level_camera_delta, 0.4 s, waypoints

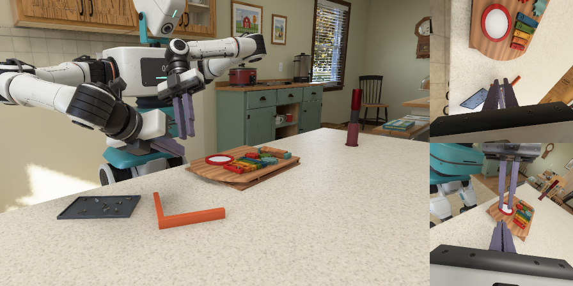R -94 181 645, 43 51 74, 90 -28 -33, 2. L -77 150 705, 13 83 -55, 88 -35 -31, 14. Base. Camera 283, 0 25 97, 100 2 0

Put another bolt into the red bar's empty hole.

R523512534501498491501 L500500500 B500500500
